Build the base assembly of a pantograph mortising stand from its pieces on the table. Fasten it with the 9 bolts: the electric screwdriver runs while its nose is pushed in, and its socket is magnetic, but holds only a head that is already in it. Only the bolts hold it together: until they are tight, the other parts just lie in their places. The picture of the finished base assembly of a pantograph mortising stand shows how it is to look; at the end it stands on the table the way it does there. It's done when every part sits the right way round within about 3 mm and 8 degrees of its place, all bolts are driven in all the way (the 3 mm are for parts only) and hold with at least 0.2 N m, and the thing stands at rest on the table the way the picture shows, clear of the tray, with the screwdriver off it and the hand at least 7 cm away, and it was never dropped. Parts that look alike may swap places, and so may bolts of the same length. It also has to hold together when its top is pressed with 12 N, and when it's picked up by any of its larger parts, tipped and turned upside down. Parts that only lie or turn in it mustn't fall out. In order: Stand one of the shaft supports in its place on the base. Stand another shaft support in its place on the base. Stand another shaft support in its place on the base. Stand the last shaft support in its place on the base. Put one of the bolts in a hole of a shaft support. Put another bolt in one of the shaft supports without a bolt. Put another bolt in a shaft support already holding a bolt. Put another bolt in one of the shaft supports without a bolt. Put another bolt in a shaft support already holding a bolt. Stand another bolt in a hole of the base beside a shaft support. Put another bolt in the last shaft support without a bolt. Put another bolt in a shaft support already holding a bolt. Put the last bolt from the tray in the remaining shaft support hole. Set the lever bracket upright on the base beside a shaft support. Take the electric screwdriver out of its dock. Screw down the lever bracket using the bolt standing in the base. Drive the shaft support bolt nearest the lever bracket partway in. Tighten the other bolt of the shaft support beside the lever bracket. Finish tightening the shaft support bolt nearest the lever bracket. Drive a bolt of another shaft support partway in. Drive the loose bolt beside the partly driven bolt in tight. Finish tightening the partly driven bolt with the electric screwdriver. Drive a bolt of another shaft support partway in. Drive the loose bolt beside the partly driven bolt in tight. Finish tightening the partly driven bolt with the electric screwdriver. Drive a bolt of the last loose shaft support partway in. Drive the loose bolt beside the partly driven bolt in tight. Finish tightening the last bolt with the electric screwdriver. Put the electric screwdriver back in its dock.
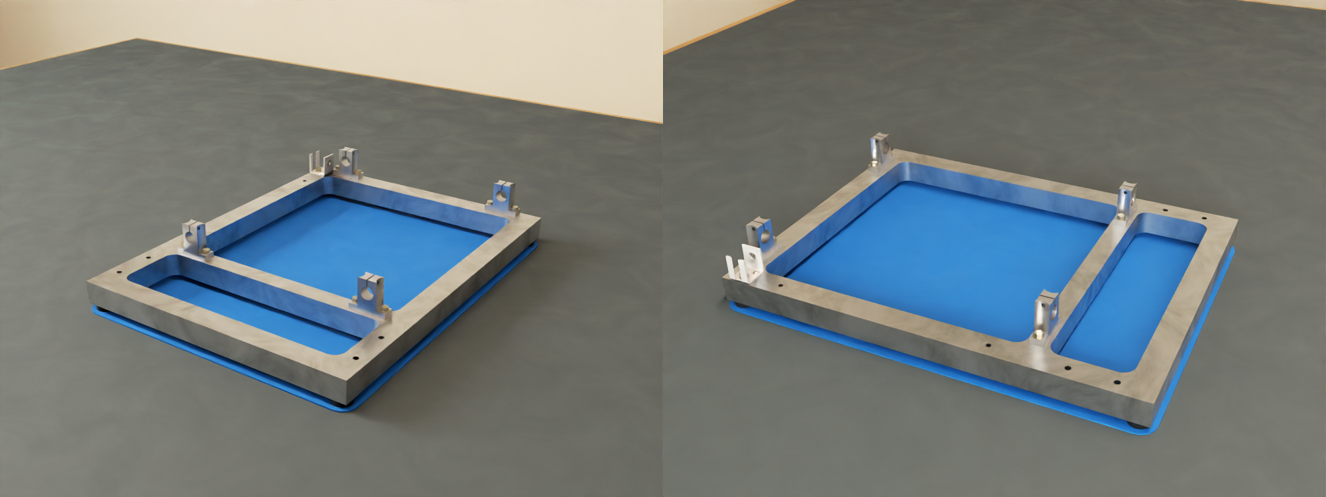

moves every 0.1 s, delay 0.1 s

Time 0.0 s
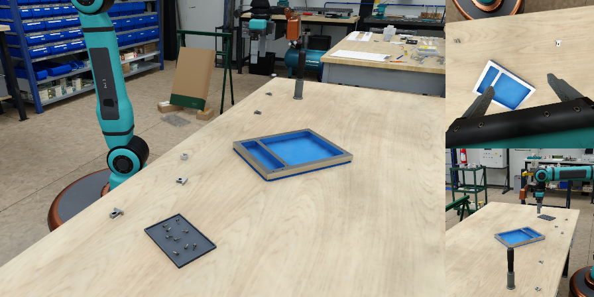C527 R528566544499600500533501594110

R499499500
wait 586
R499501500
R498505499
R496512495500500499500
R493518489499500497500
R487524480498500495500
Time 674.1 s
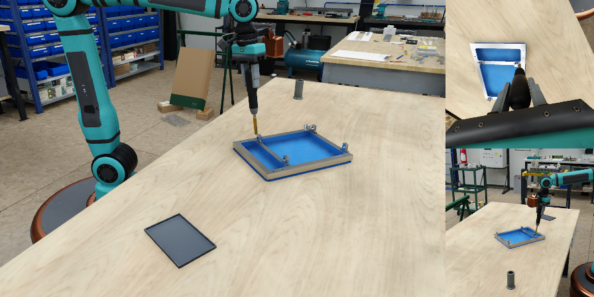C527 R521582516513599493442513580035

R500503500
R500502500
hold
hold
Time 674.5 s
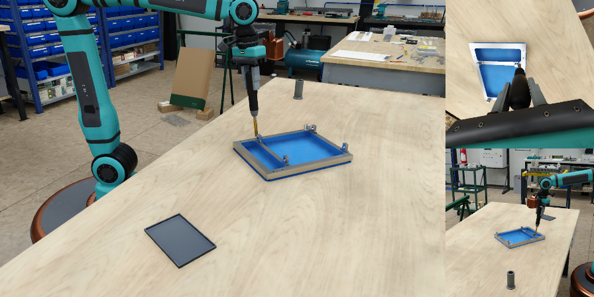C527 R521583516513599493442513580035

hold
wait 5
R499500500
R499502500
R500502500
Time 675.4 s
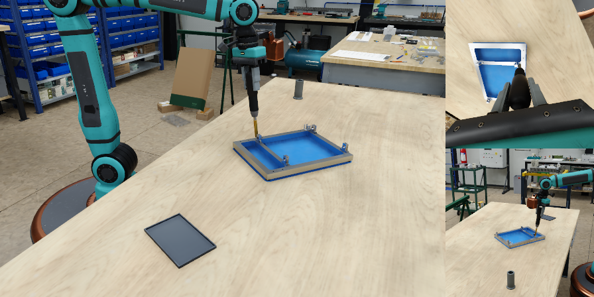C527 R521584516513599493442513580035

R500501500
R500500500
R500500500
R499500500
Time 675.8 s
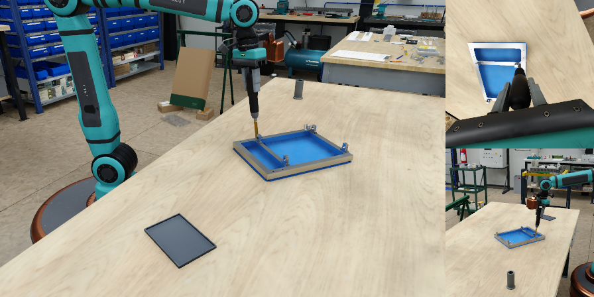C527 R522585516513599493442513580035

R499501500
R499502499
R500503499
R501503500
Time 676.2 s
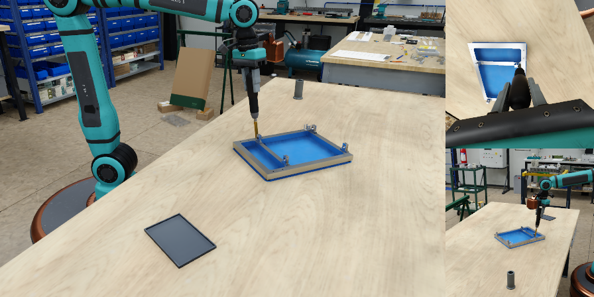C527 R522585516513599493442513580035

R501504500
R500503501
R499503500
R498502499
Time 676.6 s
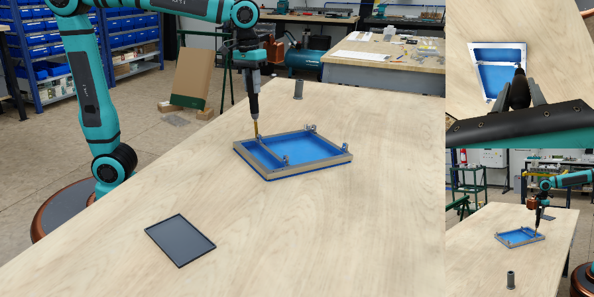C527 R522586516513599493442514580035

hold
R498502499
R500502499
R502502498501500503500
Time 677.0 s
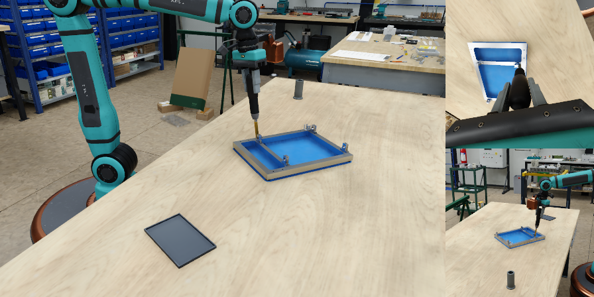C527 R522586515514599493442514580035

R505502497502500505500
R508501496503500507500
R510501496503500508500
R510501496503500508500
